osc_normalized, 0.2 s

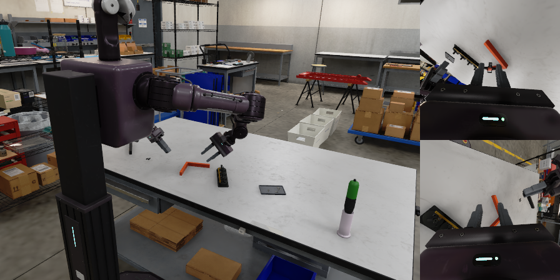R 463 -130 136, -29 67 -69, -1 72 70, 33. L 440 93 121, 28 -57 -77, 43 79 -43, 25. Base. Camera -655 -864 719, 79 51 -35, 55 -84 2

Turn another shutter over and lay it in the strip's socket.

[-0.110, 0.104, 0.107, 0.387, 0.038, 0.086, 0.40, -0.095, -0.129, 0.095, -0.196, -0.308, -0.192, 0.77, 0.000, 0.000, 0.000]
